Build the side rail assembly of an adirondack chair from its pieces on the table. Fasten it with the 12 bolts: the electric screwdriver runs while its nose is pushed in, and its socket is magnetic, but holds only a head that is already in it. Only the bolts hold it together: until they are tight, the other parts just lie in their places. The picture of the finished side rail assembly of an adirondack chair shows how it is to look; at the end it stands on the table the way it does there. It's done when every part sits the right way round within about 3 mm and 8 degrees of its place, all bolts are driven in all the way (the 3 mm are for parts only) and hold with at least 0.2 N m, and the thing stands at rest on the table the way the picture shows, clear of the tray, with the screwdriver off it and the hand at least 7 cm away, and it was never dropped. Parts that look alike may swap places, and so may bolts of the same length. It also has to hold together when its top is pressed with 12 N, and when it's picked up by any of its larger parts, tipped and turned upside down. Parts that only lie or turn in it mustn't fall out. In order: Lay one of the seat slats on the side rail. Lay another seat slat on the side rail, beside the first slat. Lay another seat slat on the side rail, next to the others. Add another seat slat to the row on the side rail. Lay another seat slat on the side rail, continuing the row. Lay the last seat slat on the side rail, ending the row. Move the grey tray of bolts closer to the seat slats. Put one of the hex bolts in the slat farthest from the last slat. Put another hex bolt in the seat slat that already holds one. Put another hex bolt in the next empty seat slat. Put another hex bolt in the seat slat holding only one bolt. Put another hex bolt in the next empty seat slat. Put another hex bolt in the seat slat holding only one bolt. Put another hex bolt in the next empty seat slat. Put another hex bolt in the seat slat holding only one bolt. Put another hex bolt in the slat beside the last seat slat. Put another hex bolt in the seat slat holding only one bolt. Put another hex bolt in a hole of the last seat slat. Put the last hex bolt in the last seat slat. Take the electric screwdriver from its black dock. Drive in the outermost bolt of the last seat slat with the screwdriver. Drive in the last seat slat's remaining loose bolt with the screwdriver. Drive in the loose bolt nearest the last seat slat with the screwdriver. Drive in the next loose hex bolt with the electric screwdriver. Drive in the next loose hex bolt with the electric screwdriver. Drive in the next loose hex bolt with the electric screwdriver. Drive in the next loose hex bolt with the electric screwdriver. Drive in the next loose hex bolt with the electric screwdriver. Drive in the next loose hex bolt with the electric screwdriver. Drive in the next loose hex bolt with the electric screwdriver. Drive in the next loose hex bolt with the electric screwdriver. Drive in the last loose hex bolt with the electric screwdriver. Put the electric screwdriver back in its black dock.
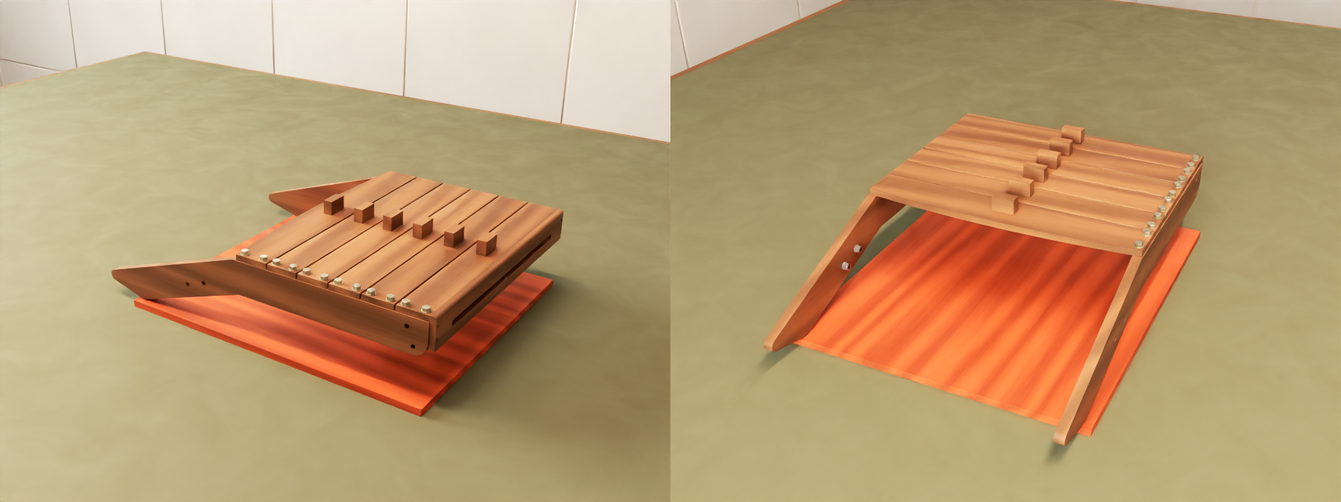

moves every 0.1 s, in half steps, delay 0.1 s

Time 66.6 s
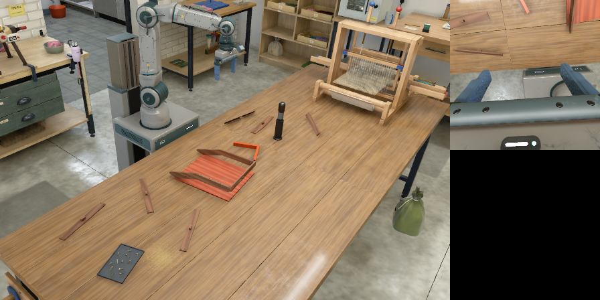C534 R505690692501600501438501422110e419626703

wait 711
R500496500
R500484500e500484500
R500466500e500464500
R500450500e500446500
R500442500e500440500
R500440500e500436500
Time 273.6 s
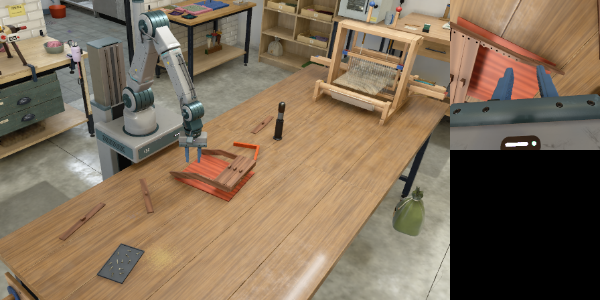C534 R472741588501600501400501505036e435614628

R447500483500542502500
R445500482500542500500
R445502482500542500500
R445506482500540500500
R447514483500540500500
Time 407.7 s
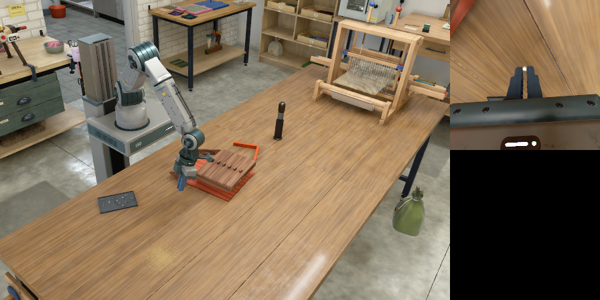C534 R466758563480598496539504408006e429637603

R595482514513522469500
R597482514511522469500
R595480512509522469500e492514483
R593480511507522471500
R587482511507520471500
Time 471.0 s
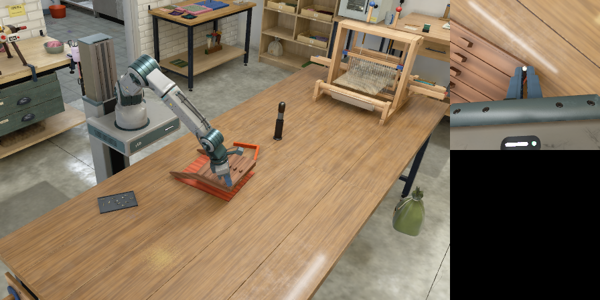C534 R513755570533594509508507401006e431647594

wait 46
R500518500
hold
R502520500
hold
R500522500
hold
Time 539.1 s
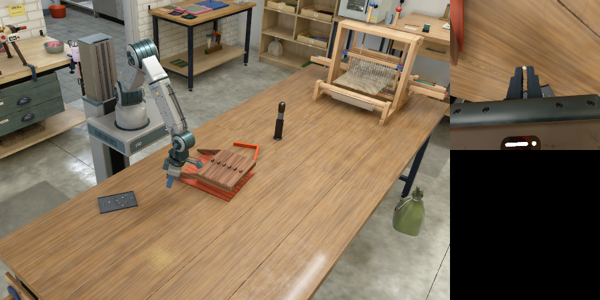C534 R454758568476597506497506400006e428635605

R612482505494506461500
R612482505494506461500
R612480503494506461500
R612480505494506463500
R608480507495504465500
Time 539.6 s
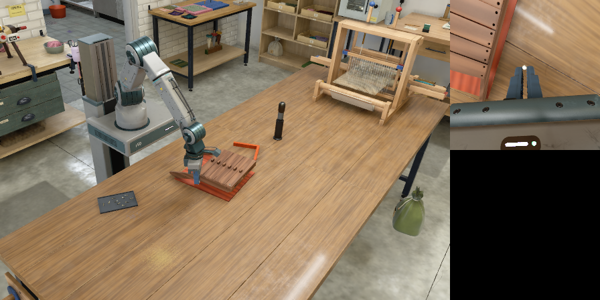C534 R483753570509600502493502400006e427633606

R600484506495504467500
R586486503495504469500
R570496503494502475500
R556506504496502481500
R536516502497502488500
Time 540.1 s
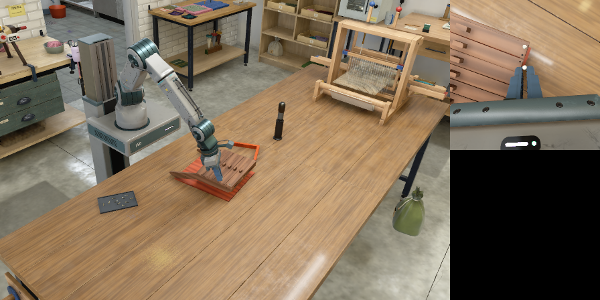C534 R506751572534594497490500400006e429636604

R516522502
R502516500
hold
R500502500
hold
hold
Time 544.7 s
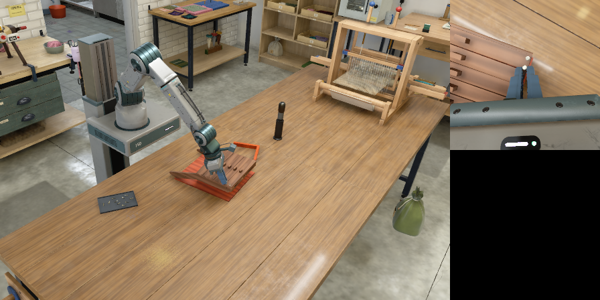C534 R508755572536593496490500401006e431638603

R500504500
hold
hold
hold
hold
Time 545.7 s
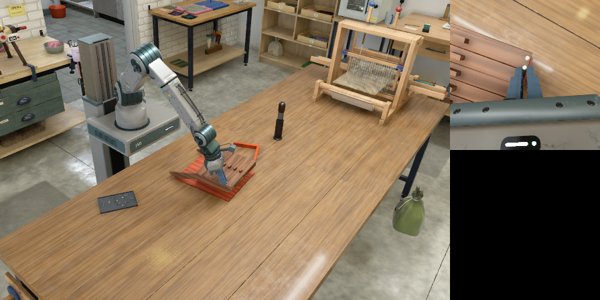C534 R508755572537593496490500401006e431639602

hold
hold
hold
hold
hold
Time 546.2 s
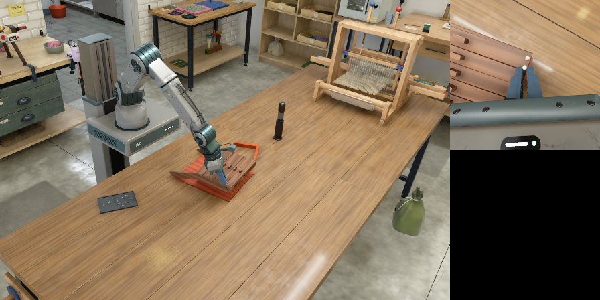C534 R508755572537593496490500401006e431639602

hold
hold
hold
hold
hold
hold
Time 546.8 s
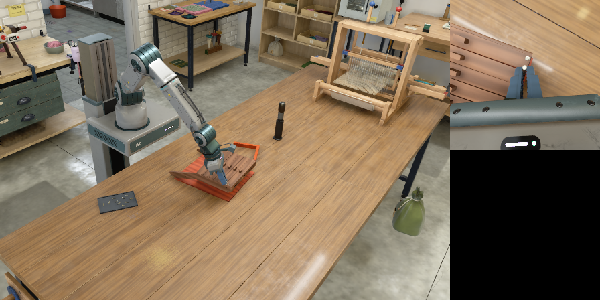C534 R508755572537593496490500401006e431639602

hold
hold
hold
hold
hold
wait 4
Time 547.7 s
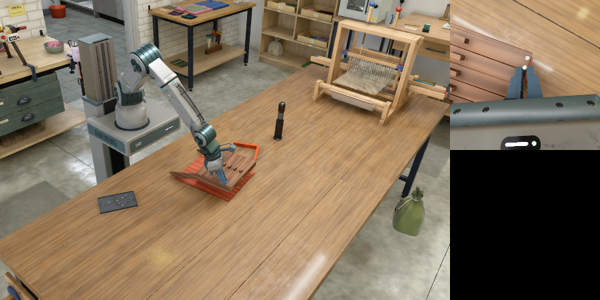C534 R508755572537593496490500401006e431639602

hold
hold
hold
hold
hold
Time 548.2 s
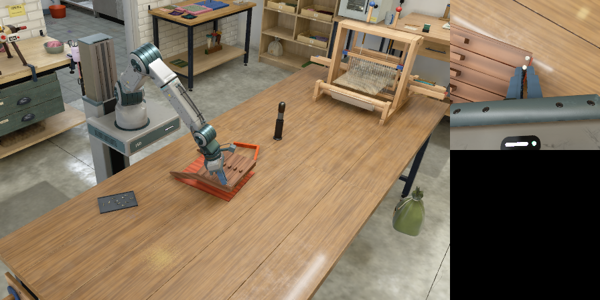C534 R508755572537593496490500401006e431639602

hold
hold
hold
hold
hold
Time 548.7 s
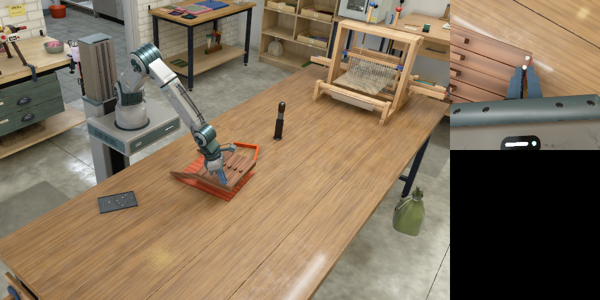C534 R508755572537593496490500401006e431639602

hold
hold
hold
hold
hold
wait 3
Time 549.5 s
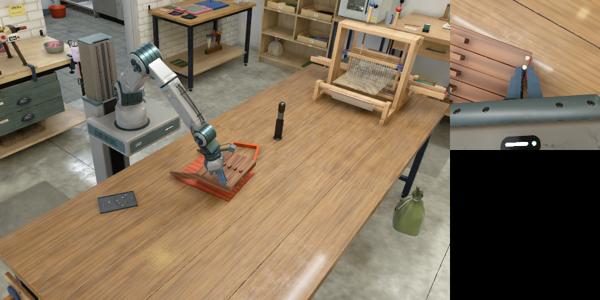C534 R508755572537593496490500401006e431639602

hold
hold
hold
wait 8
R500500500
hold
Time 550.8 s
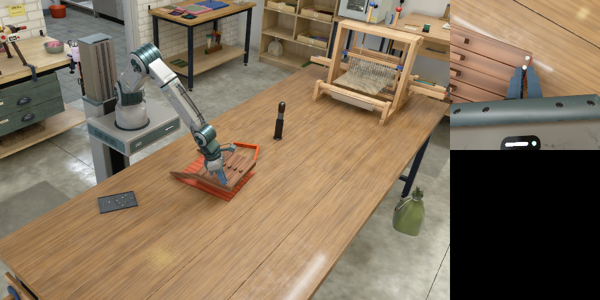C534 R508755572537593496490500401006e431639602

hold
hold
hold
R500502500
R500504500
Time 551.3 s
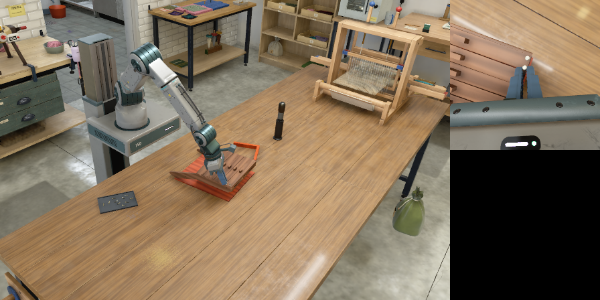C534 R508755572536593496490500401006e431639602

R500506502
hold
hold
hold
hold
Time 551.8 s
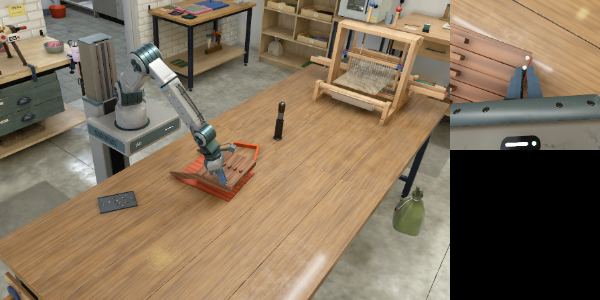C534 R508755572537593495490499401006e431639602

hold
hold
hold
hold
hold
hold
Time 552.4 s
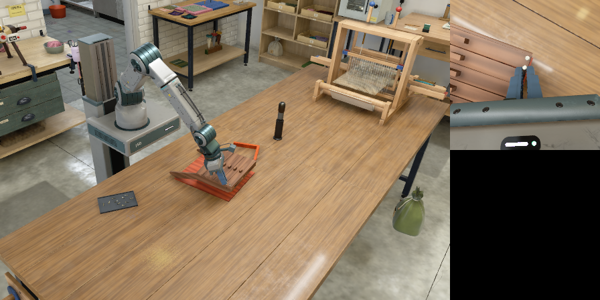C534 R508755572537593495490499401006e431639602

hold
hold
hold
hold
hold
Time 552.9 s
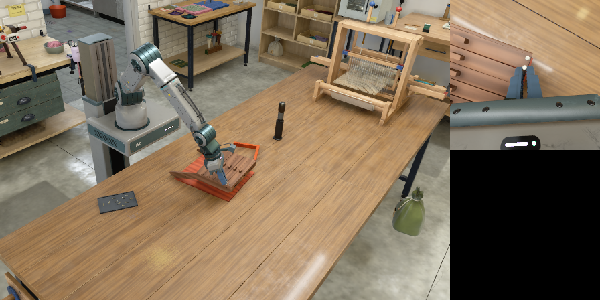C534 R508755572537593495490499401006e431639602

hold
hold
hold
hold
hold
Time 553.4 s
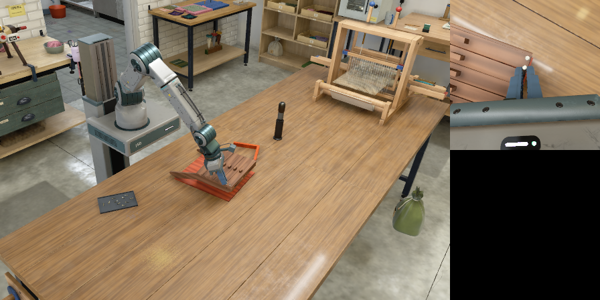C534 R508755572537593495490499401006e431639602

hold
hold
hold
hold
hold
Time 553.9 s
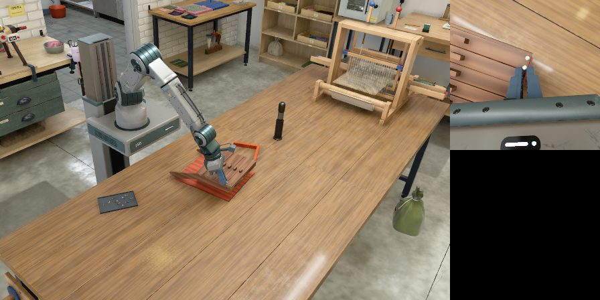C534 R508755572537593495490499401006e431639602

hold
hold
hold
hold
hold
hold
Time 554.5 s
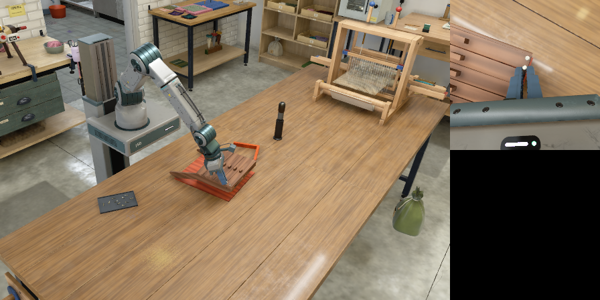C534 R508755572537593495490499401006e431639602

hold
hold
hold
hold
hold
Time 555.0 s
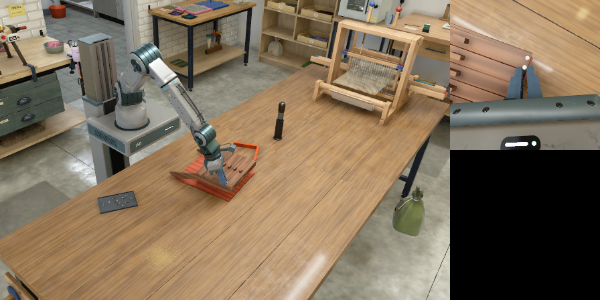C534 R508755572537593495490499401006e431639602

hold
hold
hold
hold
hold
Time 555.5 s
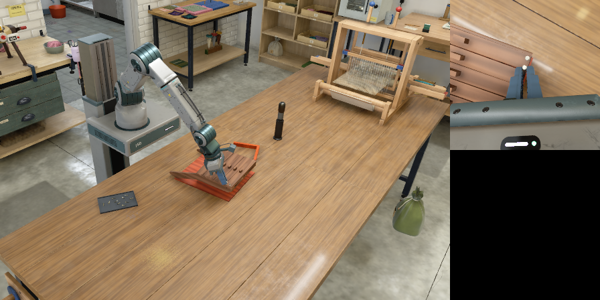C534 R508755572537593495490499401006e431639602

hold
hold
hold
hold
hold
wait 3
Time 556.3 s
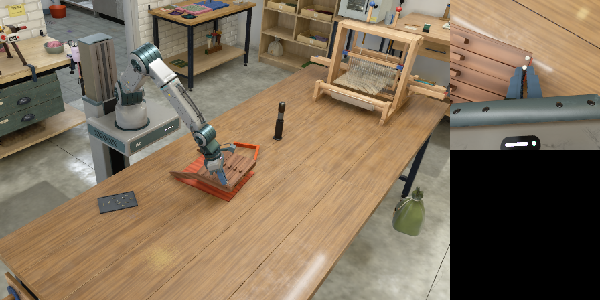C534 R508755572537593495490499401006e431639602

hold
hold
hold
hold
hold
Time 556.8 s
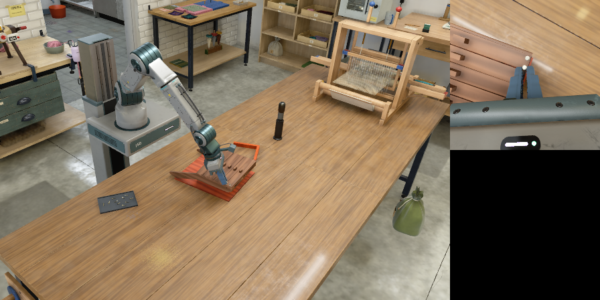C534 R508755572537593495490499401006e431639602

hold
hold
hold
hold
hold
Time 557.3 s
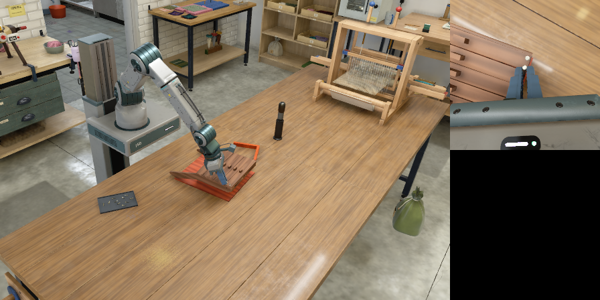C534 R508755572537593495490499401006e431639602

R500504500
R500500500
hold
hold
R502500502
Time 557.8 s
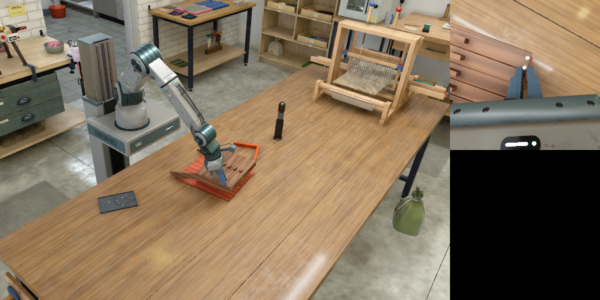C534 R508755572536593496490500401006e431639602

R502502502
R500504500
hold
R500504500
hold
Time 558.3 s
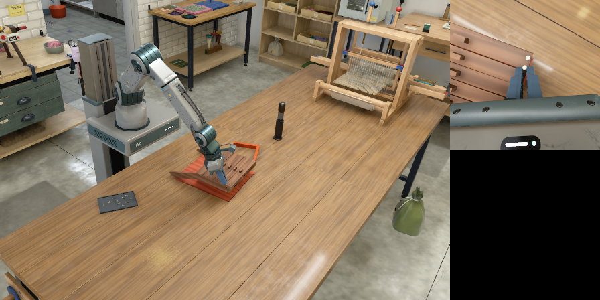C534 R508755572536593496490500401006e432639602

hold
hold
hold
hold
hold
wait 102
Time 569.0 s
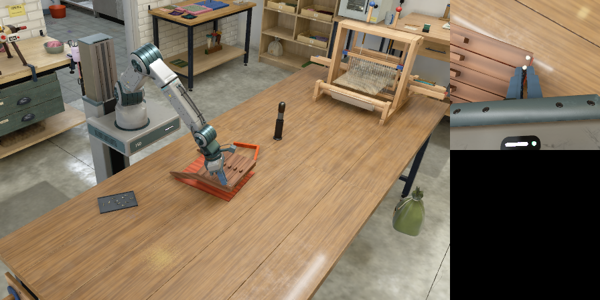C534 R508756572536593496490500401006e432639602

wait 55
R500500500500498500514
R500500500500498500505
R500500498500500500500
hold
R500498500
R498492502
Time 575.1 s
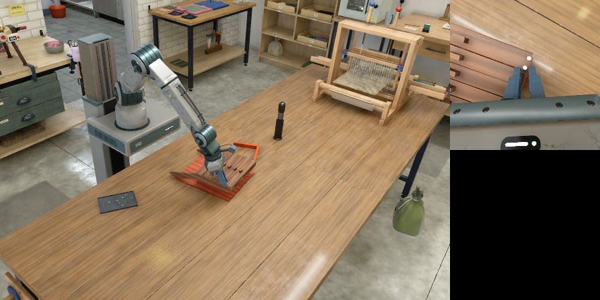C534 R508756572536593496490500400011e431639602

R494486501500500502500
R486482501501504508500
R476484498503508514504
R460492494504510520500
R443500490503512526500
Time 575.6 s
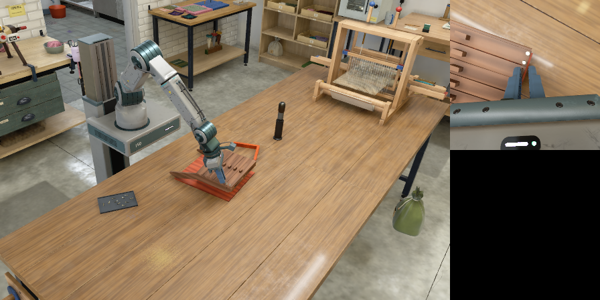C534 R504752572530595496487500401011e432636606

R427508487505516531500e509494513
R419510486507518533504
R411512485509518535504
R411514485511518535497
R413514487511516535500
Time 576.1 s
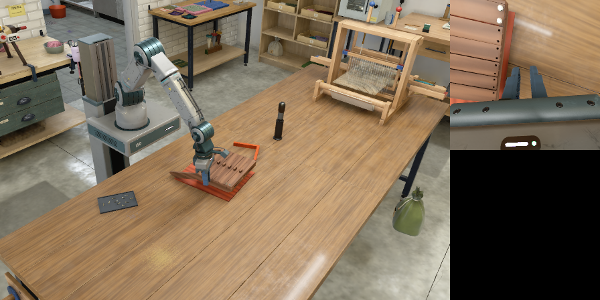C534 R485754568503600499473500404015e434635608

R413514485513516533500
R411512487513518533500
R411512487513518533500
R413510489515516534500
R413510489515518534500
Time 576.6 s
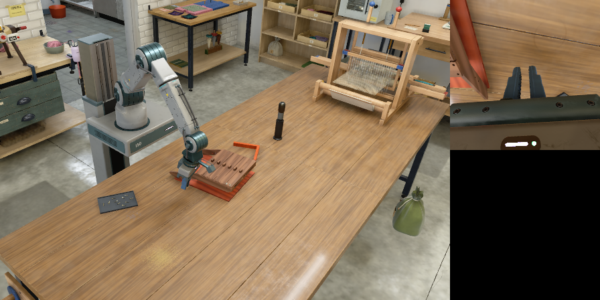C534 R465757565478597510460500408012e435639605

R413510487517518532500
R415510489517516530500
R417510490519516530500
R417508490519518530500
R419508490519518530500
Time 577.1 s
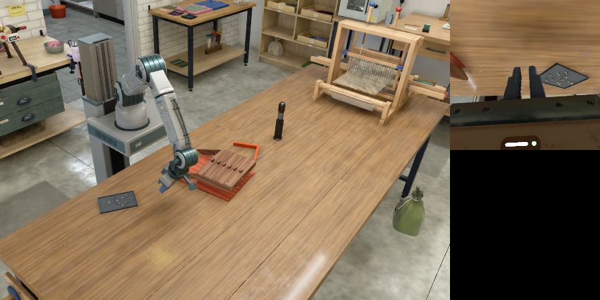C534 R442760562454583531445501416012e436650595

R419508490521516528500
R421508490521516528500
R421508490521516526500
R426510493520516524500
R434512493518514522500
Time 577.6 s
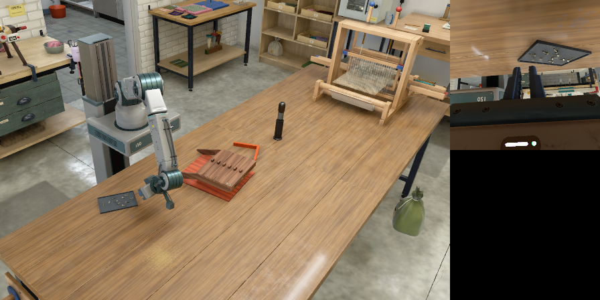C534 R422762559442563552433501425012e433663585

R446518497516510518500
R456522502513508513500
R471526507
R485524507
R493516505
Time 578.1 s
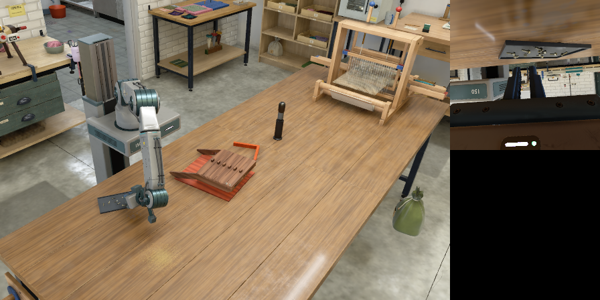C534 R411768559440550562428500431012e431673580

R498506502500500500500
hold
hold
hold
hold
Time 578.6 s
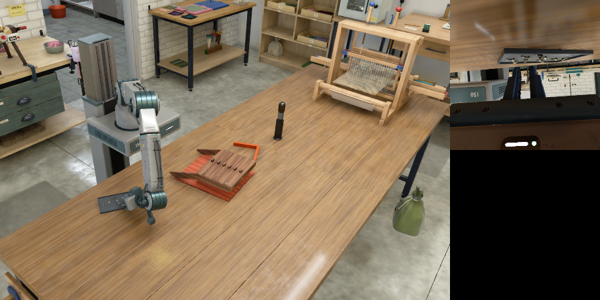C534 R410769559440550562428500431012e431674580

hold
hold
hold
hold
hold
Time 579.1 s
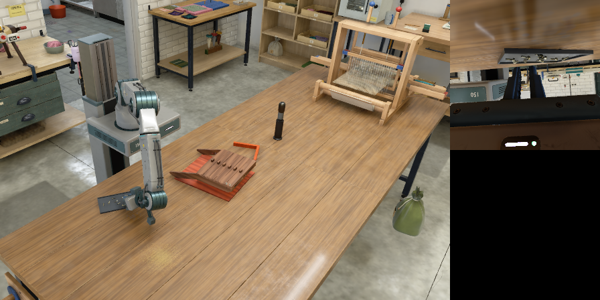C534 R410769559440550562428500431012e431674580

hold
hold
hold
hold
hold
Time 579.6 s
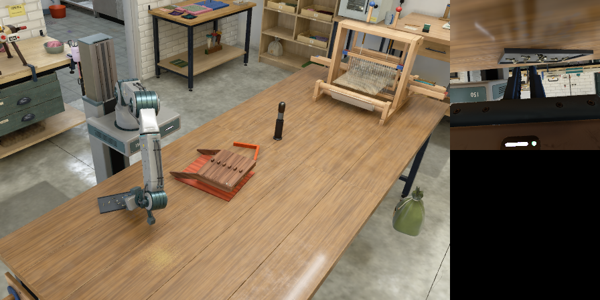C534 R410769559440550562428500431012e431674580

hold
hold
hold
hold
hold
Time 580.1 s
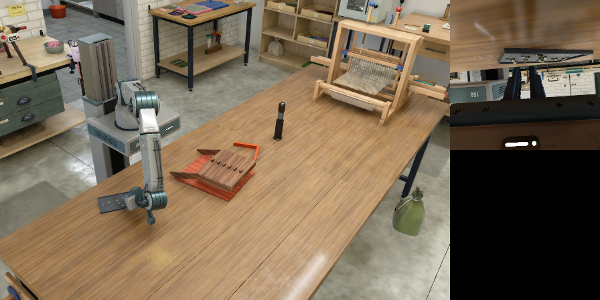C534 R410769559440550562428500431012e431674580

hold
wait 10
R498500502
R489506509500502500500
R482510518500506500500
R478514522500506500500
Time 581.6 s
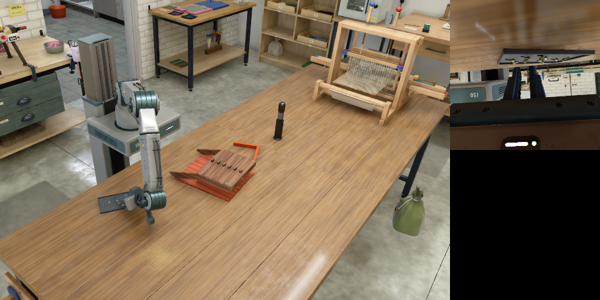C534 R409770561441550563427500431012e431674580

R478512522500504500500
R482512518
R486510515
R493510507
R498506502
